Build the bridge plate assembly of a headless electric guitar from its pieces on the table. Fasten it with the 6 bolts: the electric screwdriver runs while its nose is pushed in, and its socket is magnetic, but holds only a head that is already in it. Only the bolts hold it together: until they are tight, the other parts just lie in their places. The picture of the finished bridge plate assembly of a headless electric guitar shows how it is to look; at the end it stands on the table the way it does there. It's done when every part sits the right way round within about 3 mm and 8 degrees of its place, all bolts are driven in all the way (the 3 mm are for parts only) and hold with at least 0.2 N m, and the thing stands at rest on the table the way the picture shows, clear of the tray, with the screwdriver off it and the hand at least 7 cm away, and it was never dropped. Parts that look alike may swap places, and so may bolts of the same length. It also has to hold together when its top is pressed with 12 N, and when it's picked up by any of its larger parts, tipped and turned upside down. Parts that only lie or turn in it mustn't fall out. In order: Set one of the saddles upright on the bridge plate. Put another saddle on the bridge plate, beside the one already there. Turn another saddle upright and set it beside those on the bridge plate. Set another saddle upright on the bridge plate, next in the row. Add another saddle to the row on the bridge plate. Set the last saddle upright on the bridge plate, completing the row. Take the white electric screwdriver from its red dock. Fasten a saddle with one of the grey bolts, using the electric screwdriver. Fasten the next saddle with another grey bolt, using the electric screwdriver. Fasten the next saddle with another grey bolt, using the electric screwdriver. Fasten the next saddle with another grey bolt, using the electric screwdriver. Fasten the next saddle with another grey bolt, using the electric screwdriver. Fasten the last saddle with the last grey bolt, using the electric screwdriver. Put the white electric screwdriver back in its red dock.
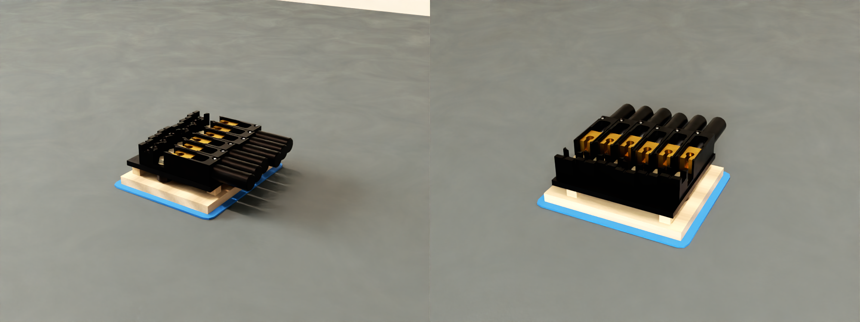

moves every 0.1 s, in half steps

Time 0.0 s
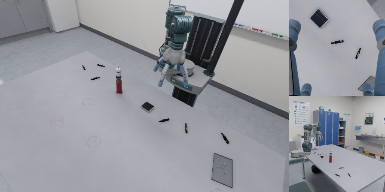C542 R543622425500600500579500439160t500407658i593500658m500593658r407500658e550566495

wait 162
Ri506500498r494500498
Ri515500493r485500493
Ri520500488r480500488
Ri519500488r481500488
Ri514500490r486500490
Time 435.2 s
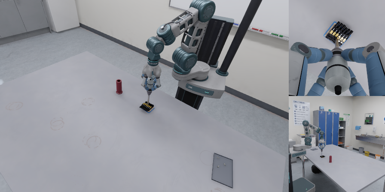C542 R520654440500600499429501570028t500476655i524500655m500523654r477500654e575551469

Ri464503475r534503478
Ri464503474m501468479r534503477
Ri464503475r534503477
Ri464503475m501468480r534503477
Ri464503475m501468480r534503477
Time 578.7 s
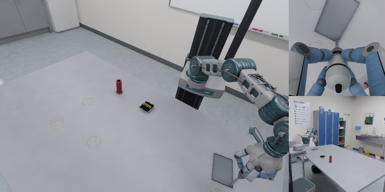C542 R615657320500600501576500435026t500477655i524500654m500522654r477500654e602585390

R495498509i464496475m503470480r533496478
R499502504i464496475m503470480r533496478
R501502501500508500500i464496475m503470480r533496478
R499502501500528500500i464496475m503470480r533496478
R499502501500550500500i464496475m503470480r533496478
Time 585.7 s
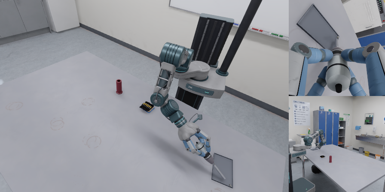C542 R585676349564545438445470422026t500477654i524500654m500522654r477500654e539588418

R504502496i464496475m503470480r533496478
R507502493i464496475m503470480r533496478
R507502493i464496475m503470480r533496478
R505502491i464496475m503470480r533496478
R505500491i464496475m503470480r533496478
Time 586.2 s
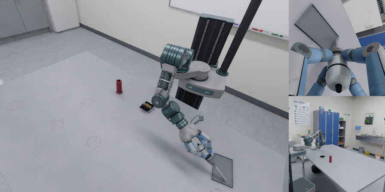C542 R586677347564545438445470422026t500477654i524500654m500522654r477500654e541589416

R505500491i464496475m503470480r533496478
R507500493i464496475m503470480r533496478
R507502493i464496475m503470480r533496478
R507502493i464496475m503470480r533496478
R505502491i464496475m503470480r533496478
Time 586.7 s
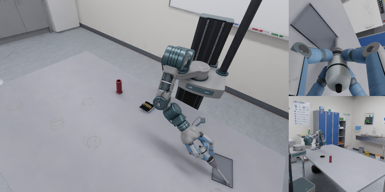C542 R588677345564545438445470422026t500477654i524500654m500522654r477500654e542590414

R505502491i464496475m503470480r533496478
R505502494i464496475m503470480r533496478
R506502497i464496475m503470480r533496478
R506500497i464496475m503470480r533496478
Ri464496475m503470480r533496478
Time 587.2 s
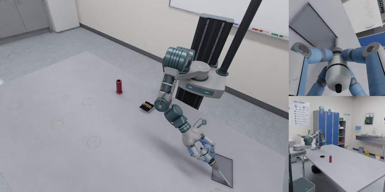C542 R589678343564545438445470422026t500477654i524500654m500522654r477500654e543591412

R501500499i464496475m503470480r533496478
Ri464496475m503470480r533496478
R501500499i464496475m503470480r533496478
Ri464496475m503470480r533496478
R500498500i464496475m503470480r533496478
Ri464496475m503470480r533496478
Ri464496475m503470480r533496478
Ri464496475m503470480r533496478
Ri464496475m503470480r533496478
Ri464496475m503470480r533496478
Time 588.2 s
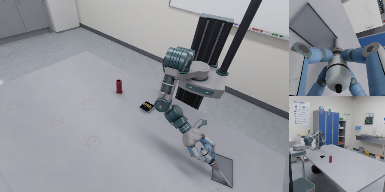C542 R590678343564545438445470422026t500477654i524500654m500522654r477500654e543591412

Ri464496475m503470480r533496478
Ri464496475m503470480r533496478
Ri464496475m503470481r533496478
Ri464496475m503470481r533496478
Ri464496475m503470480r533496478
R499498499i464496475m503470480r533496478
R500498497i464496475m503470480r533496478
Ri464496475m503470481r533496478
R501500499511510488500i464496475m503470480r533496477
R501500499531524469500i464496475m503470480r533496477
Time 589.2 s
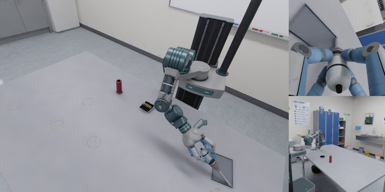C542 R589678343564545437440479423026t500477654i524500654m500522654r477500654e543591412

R503498497545532457500i464496475m503470480r533496477
R501498496548534451500i464496475m503470480r533496477
R500500497548534451500i464496475m503470480r533496478
R499500499549536453500i464496475m503470480r533496478
R499498499548536454500i464496475m503470480r533496478
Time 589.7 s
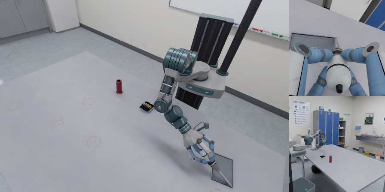C542 R589678342564545438423540450026t500477654i524500654m500522654r477500654e543590409

R500500500548536454500i464496475m503470480r533496478
R499500499548534451500i464496475m503470480r533496478
R499500499548534451500i464496475m503470480r533496478
R499500499548536454500i464496475m503470480r533496478
R500500500548536454500i464496475m503470480r533496478
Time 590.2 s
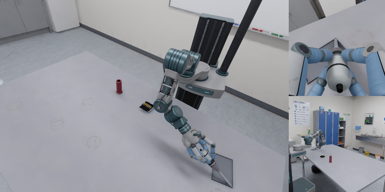C542 R589678342564545438440580495026t500477654i524500655m500522654r477500654e543590407

R500500500548536454500i464496475m503470480r533496478
R500500500548536454500i464496475m503470480r533496478
R500500500546536453500i464496475m503470480r533496478
R500500500546534453500t501517492i464496475m503470480r533496478
R501500499535526465500i464496475m503470480r533496478
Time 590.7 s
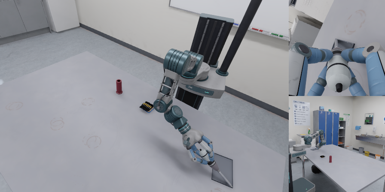C542 R589679342564545438489586550026t500477655i524500655m500522654r477500654e543590406

R503498497518512484500i464496475m503470480r533496478
R503496497i464496475m503470480r533496478
R503496497i464496475m503470480r533496478
Ri464496475m503470480r533496478
R503496500i464496475m503470480r533496478
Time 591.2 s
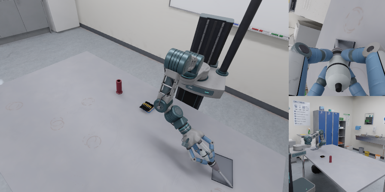C542 R589678342564545438494584555026t500477655i524500655m500522654r477500654e544589406

R500494503i464496475m503470480r533496478
R496492507i464496475m503470481r533496478
R499476504505500510500i464496475m503470481r533496478
R508454497514496523500i464496475m503470481r533496478
R523440486520492535500t501518491i464496475m503470481r533496478
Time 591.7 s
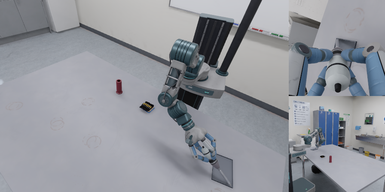C542 R589673342561553441487580558026t500477655i524500654m500522654r477500654e549579408

R533438476523492540500i464496475m503470481r533496478
R534442469524490541500i464496475m503470481r533496478
R537444466526490540500i464496475m503470480r533496478
R540446463526490540500i464496475m503470481r533496478
R544450461526490540500i464496475m503470481r533496478
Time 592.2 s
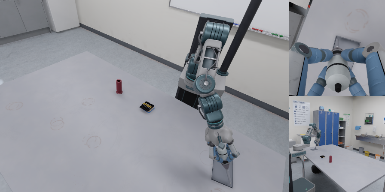C542 R599659334538585464453552572026t500477655i524500654m500522654r477500654e576561414

R548456457527488539500i464496475m503470481r533496478
R548462454528488537500i464496475m503470481r533496478
R548468454528488537500i464496475m503470481r533496478
R550474454528488537500i464496475m503470481r533496478
R548480460527488533500i464496475m503470481r533496478
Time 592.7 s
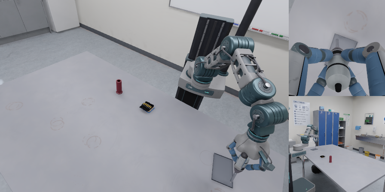C542 R609651325512599489435517574026t500477655i524500654m500522654r477500654e597568401

R537488469521490525500i464496475m503470481r533496478
R523494483513494515500i464496475m503470481r533496478
R511496494i464496475m503470480r533496478
Ri464496475m503470481r533496478
R500498500499500501500i464496475m503470481r533496478
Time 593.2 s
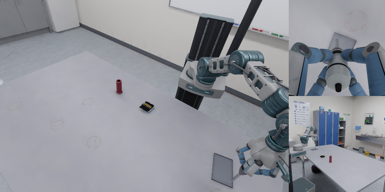C542 R615650320500600500430500572026t500477655i524500654m500522654r477500654e607577392

Ri464496475m503470481r533496478
Ri464496475m503470481r533496478
Ri464496475m503470481r533496478
Ri464496475m503470481r533496478
Ri464496475m503470481r533496478
Ri464496475m503470481r533496478
Ri464496475m503470481r533496478
Ri464496475m503470481r533496478
Ri464496475m503470481r533496478
Ri464496475m503470481r533496478
Ri464496475m503470481r533496478
Ri464496475m503470481r533496478
Ri464496475m503470481r533496478
Ri464496475m503470481r533496478
Ri464496475m503470481r533496478
Ri464496475m503470481r533496478
Ri464496475m503470481r533496478
